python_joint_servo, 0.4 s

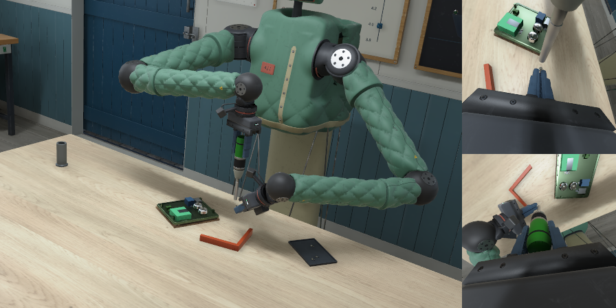R joints 80 12 -81 104 82 -99 -75, 643 176 280, 0 0 -100, -26 -97 0, 36. L joints 28 51 -41 109 98 -71 113, 646 194 84, -13 -74 -66, -98 20 -3, 2. Torso joints 716. Base. Camera 2084 1066 898, -79 -51 -35, -57 82 9
right.servo_j([1.395, 0.213, -1.405, 1.817, 1.430, -1.736, -1.305])
right.gripper.move(0.036)
left.servo_j([0.493, 0.887, -0.717, 1.911, 1.715, -1.248, 1.970])
left.gripper.move(0.002)
torso.move(0.716)
base.move(0.000, 0.000, 0.000)

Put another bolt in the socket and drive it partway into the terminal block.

right.servo_j([1.396, 0.212, -1.404, 1.817, 1.431, -1.737, -1.305])
right.gripper.move(0.026)
left.servo_j([0.494, 0.880, -0.721, 1.914, 1.709, -1.244, 1.984])
left.gripper.move(0.000)
